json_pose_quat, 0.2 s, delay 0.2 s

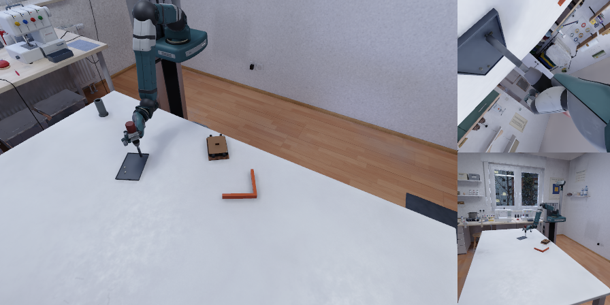R 253 -679 139, -32 -95 -1, 95 -32 6, 0, tips 35 65 102, 20 40 64, 5 40 64. Base. Camera 942 -1101 780, -31 63 -71, 89 46 2
{"arm": {"position": [0.253, -0.679, 0.139], "rotation": [0.428, 0.590, 0.399, -0.557], "gripper": 0.000, "thumb": [0.035, 0.065, 0.102], "index": [0.020, 0.040, 0.064], "middle": [0.005, 0.040, 0.064]}, "base": [0.000, 0.000, 0.000]}

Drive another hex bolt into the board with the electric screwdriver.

{"arm": {"position": [0.253, -0.679, 0.144], "rotation": [0.428, 0.592, 0.397, -0.556], "thumb": [0.034, 0.066, 0.102], "index": [0.021, 0.049, 0.059], "middle": [0.006, 0.045, 0.060]}}
